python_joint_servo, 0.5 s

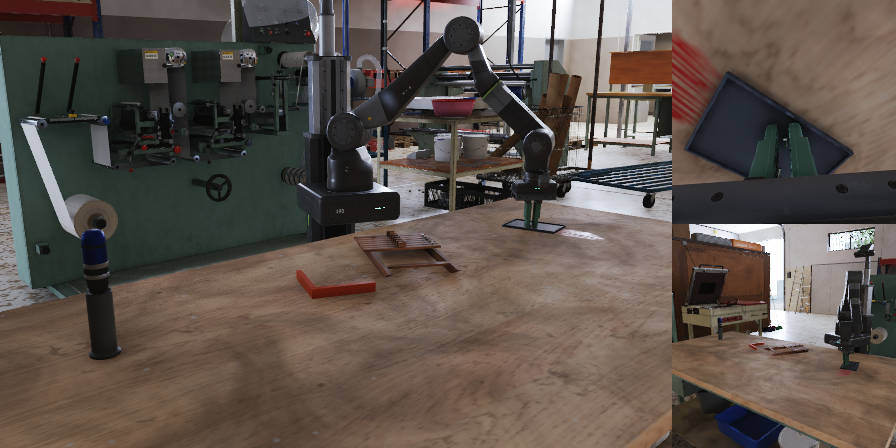R joints -51 58 75 6 48 -117, 443 404 16, -9 2 -100, -28 -96 1, 10. Torso joints 439. Base. Camera 1902 -624 420, -93 29 -23, 30 95 -1
arm.servo_j([-0.897, 1.016, 1.314, 0.107, 0.846, -2.038])
arm.gripper.move(0.010)
torso.move(0.439)
base.move(0.000, 0.000, 0.000)

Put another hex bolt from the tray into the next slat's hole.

arm.servo_j([-0.896, 1.002, 1.316, 0.106, 0.858, -2.037])
arm.gripper.move(0.000)
